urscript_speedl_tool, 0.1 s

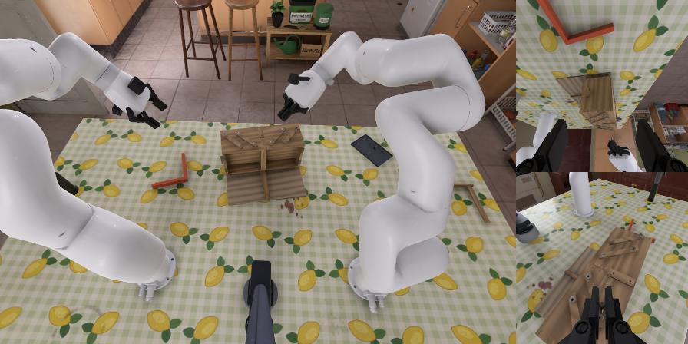R 93 564 614, -67 53 -51, -60 1 80, 6. L -325 540 582, 57 82 -2, 4 0 100, 75. Camera 796, 0 83 55, 100 0 0

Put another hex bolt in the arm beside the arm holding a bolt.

speedl(in_tool([0.092, 0.126, 0.171, 0.01, 0.56, -0.03]), a=5) # right
rq_move(255) # right
speedl(in_tool([0.000, 0.000, 0.000, 0.00, 0.00, 0.00]), a=5) # left
rq_move(40) # left
